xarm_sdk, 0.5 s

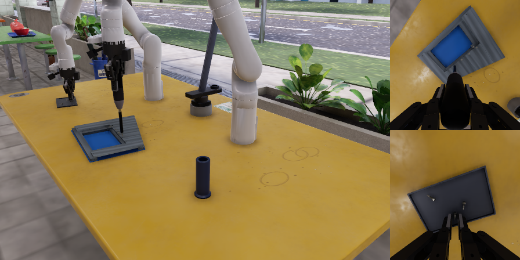R 422 -527 36, 0 -1 -100, -56 -83 0, 11. L 431 62 229, 0 -1 -100, -74 -67 1, 37. Camera 914 1144 536, -56 -73 -39, -79 61 0
right.set_servo_cartesian([422.1, -527.3, 36.4, 179.8, -0.4, -34.1])
right.set_gripper_position(110)
left.set_servo_cartesian([431.0, 62.0, 229.1, 179.6, -0.7, -47.8])
left.set_gripper_position(366)

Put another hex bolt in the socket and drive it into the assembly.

right.set_servo_cartesian([422.1, -527.6, 30.0, 179.8, -0.4, -34.1])
left.set_servo_cartesian([430.2, 61.7, 226.3, 179.5, -0.7, -47.9])
left.set_gripper_position(2)
